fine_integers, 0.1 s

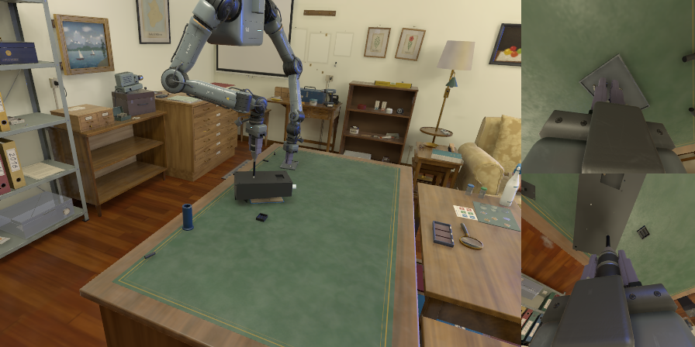R 197 -175 271, 0 0 -100, 87 -50 0, 37. L 205 338 38, -5 -6 -100, -80 60 0, 10. Base. Camera 742 -1447 750, -34 85 -40, 92 39 5
19689,-17463,27100,-27172,-15700,-40,3689,20497,33821,3814,13708,-27471,470,975,0,0,0

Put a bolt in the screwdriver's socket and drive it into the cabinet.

19644,-17510,27100,-27174,-15697,-44,2729,20520,33802,3825,13712,-27473,466,987,-4,-17,1
